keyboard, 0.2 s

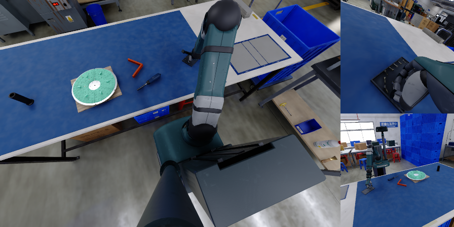R 152 691 713, -25 96 11, 44 1 90, 0, tips 18 41 106, 20 53 107, 7 45 63. Base. Camera 697, 0 93 36, 100 0 0

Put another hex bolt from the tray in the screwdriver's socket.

> r2 index 0 -1 -1
